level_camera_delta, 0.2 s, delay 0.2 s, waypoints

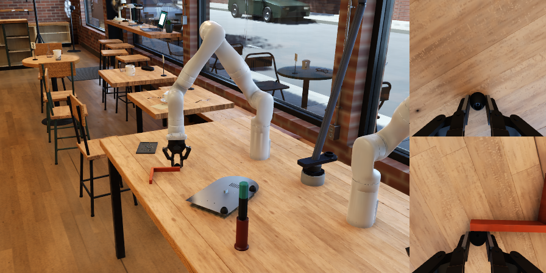R -126 784 1760, 0 100 0, -100 0 -8, 27. L 646 789 949, 0 100 0, 6 0 100, 27. Camera 1576, 0 35 94, 100 0 0

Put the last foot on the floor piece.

R500501500499500501473 L500470500500502500473
